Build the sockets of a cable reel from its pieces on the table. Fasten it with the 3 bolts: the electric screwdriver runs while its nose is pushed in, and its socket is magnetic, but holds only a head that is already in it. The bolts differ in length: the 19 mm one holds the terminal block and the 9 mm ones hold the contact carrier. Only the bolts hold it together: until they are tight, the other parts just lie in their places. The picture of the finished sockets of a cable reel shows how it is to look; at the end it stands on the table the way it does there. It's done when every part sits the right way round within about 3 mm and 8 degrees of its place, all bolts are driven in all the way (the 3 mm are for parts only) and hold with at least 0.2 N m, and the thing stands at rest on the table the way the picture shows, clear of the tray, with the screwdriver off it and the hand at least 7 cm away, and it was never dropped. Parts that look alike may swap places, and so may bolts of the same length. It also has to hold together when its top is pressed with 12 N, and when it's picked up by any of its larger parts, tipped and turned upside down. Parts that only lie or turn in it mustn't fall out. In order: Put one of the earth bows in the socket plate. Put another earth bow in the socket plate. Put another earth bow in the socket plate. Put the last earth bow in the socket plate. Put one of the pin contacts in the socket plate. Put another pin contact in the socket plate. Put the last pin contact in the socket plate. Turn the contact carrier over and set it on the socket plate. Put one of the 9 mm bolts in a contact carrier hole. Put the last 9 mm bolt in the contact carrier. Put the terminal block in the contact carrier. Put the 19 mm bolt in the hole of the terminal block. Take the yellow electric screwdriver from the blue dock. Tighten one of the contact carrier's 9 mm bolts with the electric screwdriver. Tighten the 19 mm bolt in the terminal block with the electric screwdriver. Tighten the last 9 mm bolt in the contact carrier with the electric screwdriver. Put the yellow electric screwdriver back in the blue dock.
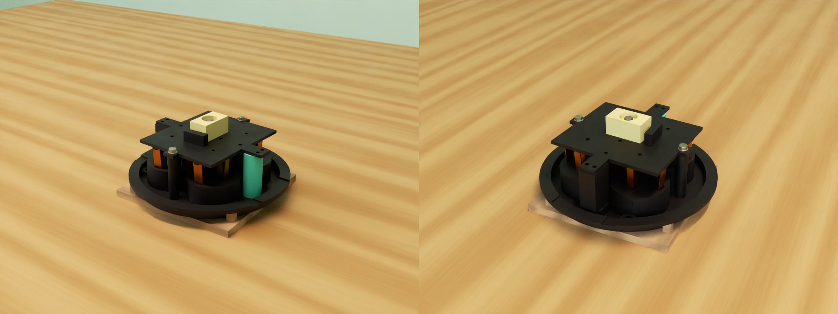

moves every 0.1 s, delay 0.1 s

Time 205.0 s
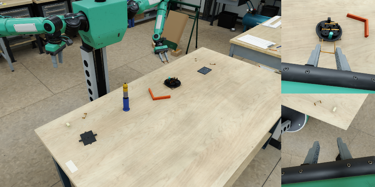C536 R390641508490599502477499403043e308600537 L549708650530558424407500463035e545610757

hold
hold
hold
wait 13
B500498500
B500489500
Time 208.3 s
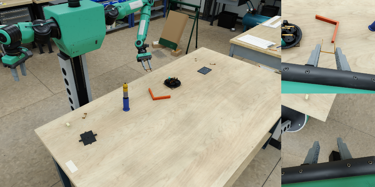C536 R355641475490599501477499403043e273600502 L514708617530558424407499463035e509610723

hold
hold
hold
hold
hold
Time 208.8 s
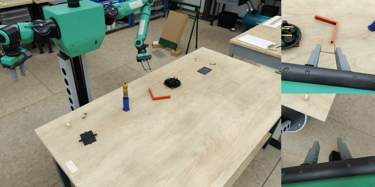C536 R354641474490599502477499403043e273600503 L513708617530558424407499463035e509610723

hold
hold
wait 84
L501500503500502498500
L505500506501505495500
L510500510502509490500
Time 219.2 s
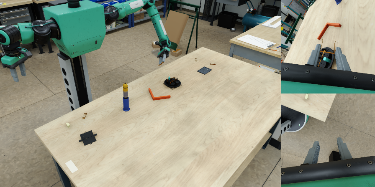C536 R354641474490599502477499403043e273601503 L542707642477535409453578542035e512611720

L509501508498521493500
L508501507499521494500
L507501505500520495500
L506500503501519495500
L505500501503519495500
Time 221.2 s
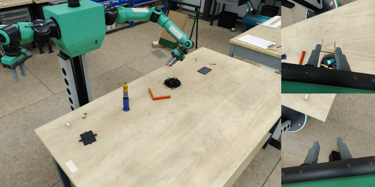C536 R354641474490599501477499403043e272599503 L556711640437577496572561534035e528629699

L507501491494520490500
L508500491493520490500
L508500492492521491500
L508500492491522492500
L508500490490522494500
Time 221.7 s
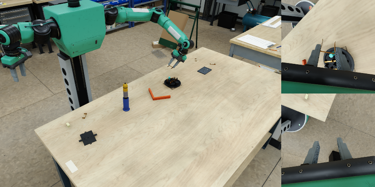C536 R354641474490599502477499403043e272599503 L560711635453588507588547497035e529629697

L509500490490523495500
L509500490490524496500
L509499490490524497500
L509499491490523498500e504500492
L509500491490524499500
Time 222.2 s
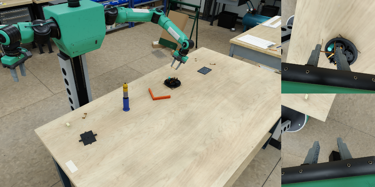C536 R354641474490599502477499403043e272599503 L565712630464593508580535452035e530630694

L509500491490524500500
L509500491490525502500
L510499492491525503500
L510499491492526503500
L510498492493526504500
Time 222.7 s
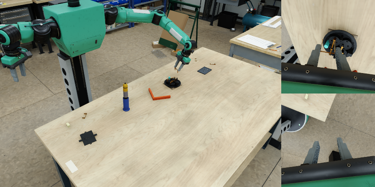C536 R354641474490599501477499403043e272599503 L571712625466594507549524416035e532632689

L510499493493526505500e508504480
L510499493494527505500
L510499493494527506500
L510500493495527506500
L511502494496527506500
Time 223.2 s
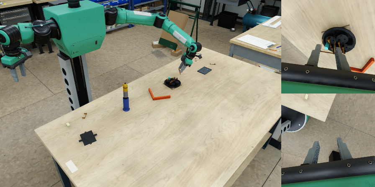C536 R354641474490599501477499403043e272600503 L576712621462592513502515401035e536635678

L512503494498527507500
L512504494499527507500
L512504495499528507500
L513505496499528507500
L513505496500528506500
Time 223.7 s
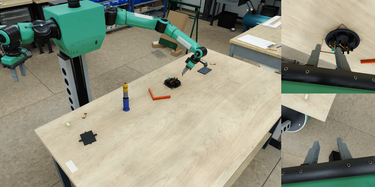C536 R354641474490599502477499403043e272600503 L583714617461587529452507412035e539639662

L513505496501527506500
L512504497502524505500
L509503497502519504500
L506502498501513502500
L503501499501508501500
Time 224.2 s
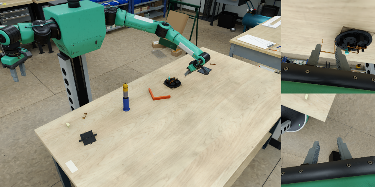C536 R354641474490599502477499403043e272600503 L590717615468583547419501442035e539641646

hold
hold
hold
L499499501499500501500
hold
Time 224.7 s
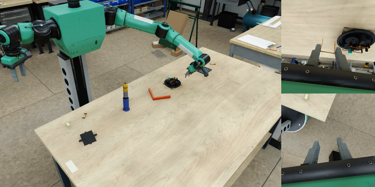C536 R354641474490599502477499403043e272600503 L591717614471582549415501448035e539641644

L499499501500500500500
hold
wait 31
L498499501
L495500500499500500500
L490500499497499499500
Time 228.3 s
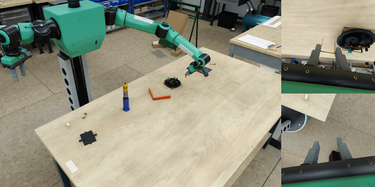C536 R354641474490599502477499403043e272600503 L591717614471582549415501448035e539641644

L482500497495499499500e501494521
L476500497493499499500
L472499496493498499500
L471500496493498498500
L474500496494498499500
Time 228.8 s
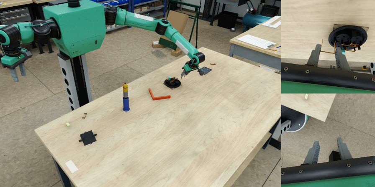C536 R354641474490599502477499403043e272599503 L581718613472586542415498447035e539638657

L478501497495498500500
L485501498497499500500
L489502499
L493504500
L495506501
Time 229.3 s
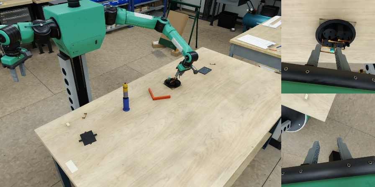C536 R354641474490599502477499403043e272599503 L571719611472590535416495445035e538638666

L497507501
L499508501
L499508501
L499508501
L500505501
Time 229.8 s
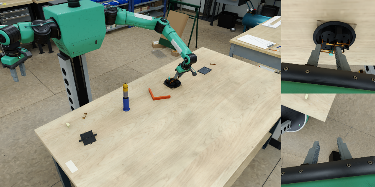C536 R354641474490599502477499403043e272599503 L570723611472589535416495445035e538639665

L500503501
hold
hold
hold
hold
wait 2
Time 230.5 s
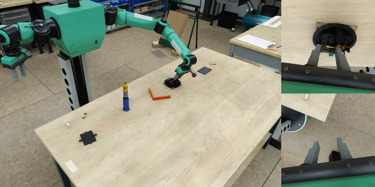C536 R354641474490599502477499403043e272599503 L570725611472589535416495445035e538640664

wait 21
L500500501
L500501501
L500501501
L500501500
hold
L499501500
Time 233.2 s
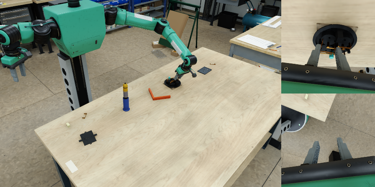C536 R354641474490599502477499403043e272599503 L570725611472589535416495445035e538641664

hold
L499501501
L499499501
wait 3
L500499500
hold
hold
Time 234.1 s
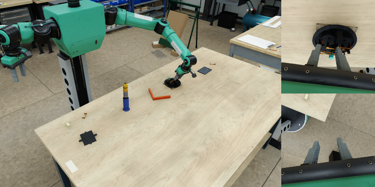C536 R354641474490599502477499403043e272599503 L570726611472589535416495445035e538641664

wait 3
L500500501
hold
L500500502
hold
L500501501501500498500
L499501500501500497500
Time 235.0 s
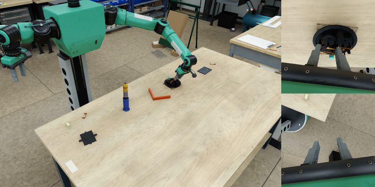C536 R354641474490599502477499403043e272599503 L570726611472589535416495445035e538641664

L499500500501500497500
L499500500501500498500
L499500501
L499500501500501499500
L499499502
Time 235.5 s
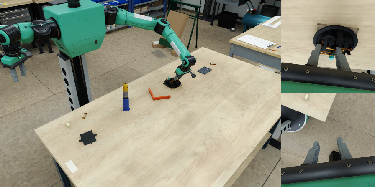C536 R354641474490599502477499403043e272600503 L570726611476590537416500445035e538641664

L498500502
L498500502500501500500
hold
L499500502500502500500
L499499502500502500500
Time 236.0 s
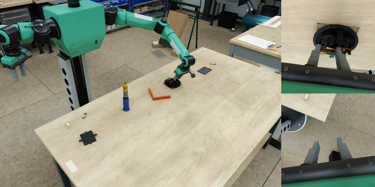C536 R354641474490599502477499403043e272599503 L570726611477590537415500447035e538640665

L499499501500502500500
L499500501500502500500
hold
L499500501501501501500
L499500500503500502500
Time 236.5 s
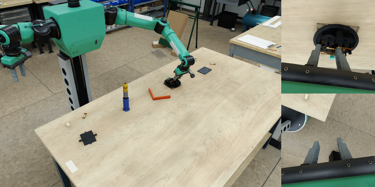C536 R354641474490599502477499403043e272599503 L569726611478590538414501450035e538640665

L500500500504499502500
L501500499505499503500
L501500499505498503500
L501500498505498503500
L501500498504499503500
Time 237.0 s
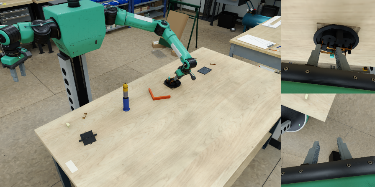C536 R354641474490599502477499403043e272599503 L570726611473585545415501448035e538642659

hold
hold
L500500500500500500500
hold
hold
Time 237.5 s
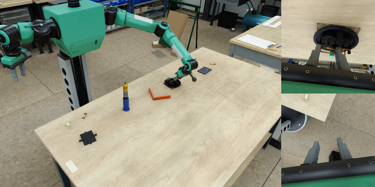C536 R354641474490599502477499403043e272599503 L570726610471582549415501447035e538643655

hold
hold
hold
hold
L499501501
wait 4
Le494518503
hold
